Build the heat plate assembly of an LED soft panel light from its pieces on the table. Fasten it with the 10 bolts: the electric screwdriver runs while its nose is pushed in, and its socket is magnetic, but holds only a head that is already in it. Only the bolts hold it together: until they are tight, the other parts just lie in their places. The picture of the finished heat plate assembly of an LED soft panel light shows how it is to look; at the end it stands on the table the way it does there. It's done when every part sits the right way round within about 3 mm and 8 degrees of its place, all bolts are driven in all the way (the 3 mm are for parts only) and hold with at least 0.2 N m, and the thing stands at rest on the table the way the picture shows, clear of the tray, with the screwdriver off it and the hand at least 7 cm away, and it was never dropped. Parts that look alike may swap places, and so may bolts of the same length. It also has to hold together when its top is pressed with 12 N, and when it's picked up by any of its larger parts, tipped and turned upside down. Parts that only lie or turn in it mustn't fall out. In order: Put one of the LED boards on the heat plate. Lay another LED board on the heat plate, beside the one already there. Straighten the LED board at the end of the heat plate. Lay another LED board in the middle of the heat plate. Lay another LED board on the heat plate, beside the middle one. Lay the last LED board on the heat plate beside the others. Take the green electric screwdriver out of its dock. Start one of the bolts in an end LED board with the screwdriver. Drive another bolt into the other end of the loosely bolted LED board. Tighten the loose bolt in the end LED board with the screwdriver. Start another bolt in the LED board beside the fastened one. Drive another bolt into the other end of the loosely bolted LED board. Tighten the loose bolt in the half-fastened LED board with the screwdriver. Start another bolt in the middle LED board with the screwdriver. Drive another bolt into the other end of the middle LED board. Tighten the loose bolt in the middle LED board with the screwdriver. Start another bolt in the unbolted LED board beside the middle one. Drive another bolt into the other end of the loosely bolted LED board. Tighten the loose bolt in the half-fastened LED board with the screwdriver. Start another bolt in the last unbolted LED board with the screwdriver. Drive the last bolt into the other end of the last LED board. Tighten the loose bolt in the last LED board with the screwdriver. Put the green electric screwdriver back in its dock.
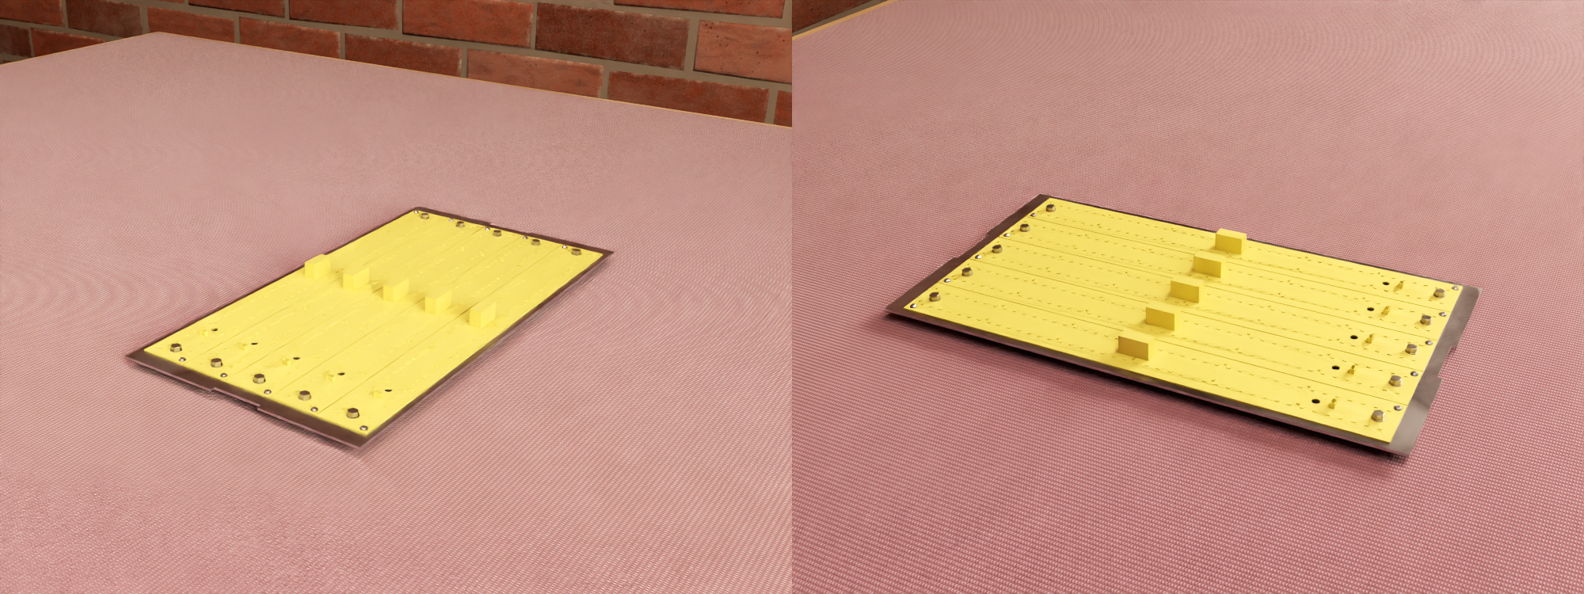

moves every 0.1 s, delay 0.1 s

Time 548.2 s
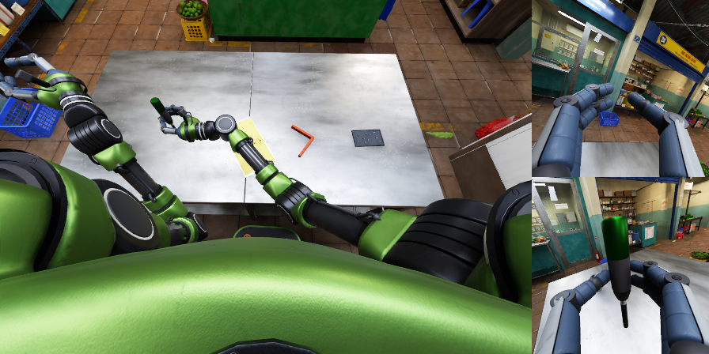C569 R410639359416505554554504584023t500479645i512519646m488520646e524641279 L353580342407478529534472590019t500519645i512482646m488483646e438655259

R511490499500501500500
R524490500500503500500
R539495502501505500500
R553503503501507500500
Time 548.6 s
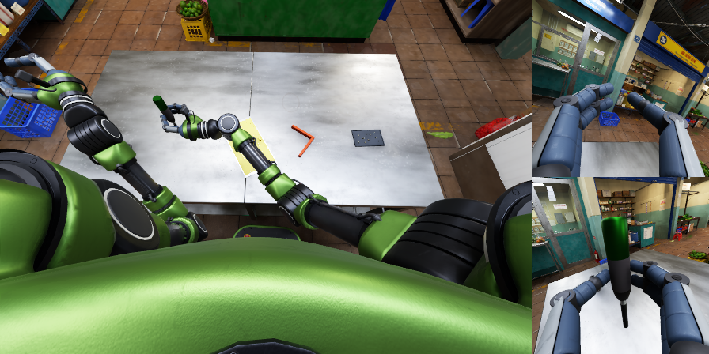C569 R415637359417505555555503583023t500479645i512519646m488520646e526642278 L354580342407478529534472590019t500519645i512482646m488483646e438655258

R561505502501508501500
R565506502501509501500
R567506503501509500500
R567506503501509500500
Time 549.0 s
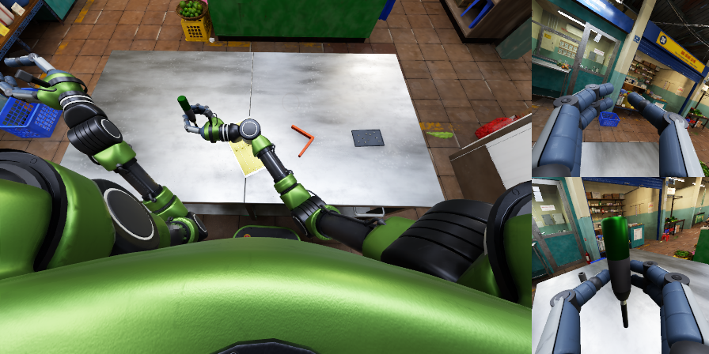C569 R435639361422504563563503578023t500479645i512519646m488520646e536649270 L354580342407478529534472590019t500519645i512482646m488483646e438655259

R566507502500509500500
R566507501500509501500
R567508501501509501500
R567508502501509500500
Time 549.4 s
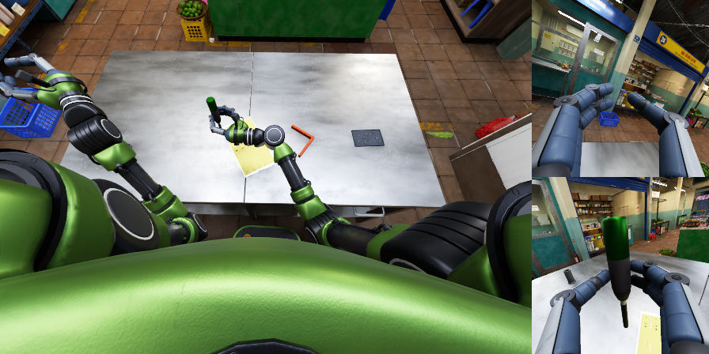C569 R458641362429504570570503571023t500479645i512519646m488520646e547653260 L353580342407478529534472590019t500519645i512482646m488483646e438655259

R567509502501509500500
R566508504501509500500
R565508505501509500500
R565508506501509500500
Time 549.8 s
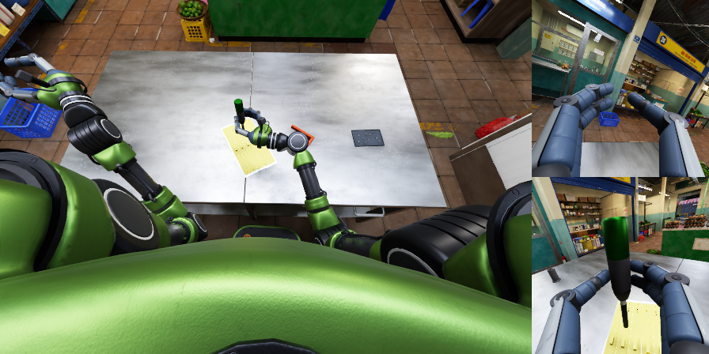C569 R480645364436503577577502563023t500479645i512519646m488520646e553655251 L353580342407478529534472590019t500519645i512482646m488483646e438655259

R565509504501509500500
R565510504501509500500
R565510505501509500500
R565509506500509500500
